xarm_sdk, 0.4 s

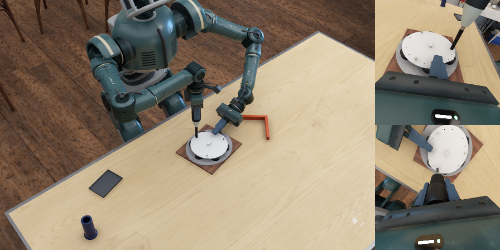R 372 -20 168, 0 0 -100, 82 -57 0, 37. L 408 53 39, 9 -93 -37, -100 -10 0, 0. Base. Camera 1393 -872 1432, -55 44 -71, 64 77 -2
right.set_servo_cartesian([372.2, -20.3, 168.0, 180.0, -0.2, 55.0])
right.set_gripper_position(287)
left.set_servo_cartesian([408.4, 53.2, 39.2, -179.9, -68.6, -84.6])
left.set_gripper_position(0)
base.move(0.0, 0.0, 0.0)

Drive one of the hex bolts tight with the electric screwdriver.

right.set_servo_cartesian([372.3, -20.3, 162.0, 180.3, -0.2, 54.9])
right.set_gripper_position(211)
left.set_servo_cartesian([408.3, 54.1, 34.2, -180.5, -67.9, -84.1])
base.move(0.0, 0.2, 0.0)
